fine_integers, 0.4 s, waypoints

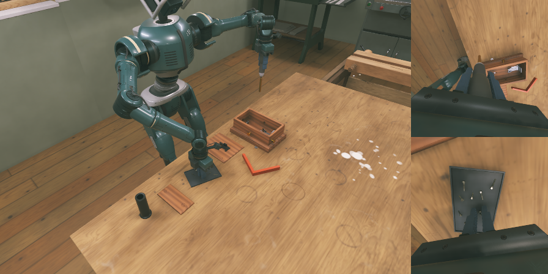R 472 -237 16, 0 1 -100, 100 -6 0, 12. L 371 331 303, 0 0 -100, 87 -49 0, 35. Base. Camera 1064 -765 905, -55 53 -65, 72 70 -5
47223,-23664,1596,-22864,-21478,-104,1197,37066,33074,30286,-27098,-15871,48,3532,0,0,0

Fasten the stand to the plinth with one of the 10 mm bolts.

47254,-23647,2057,-22844,-21600,-39,1201,37137,32994,30374,-27051,-15869,-21,27,0,-20,0
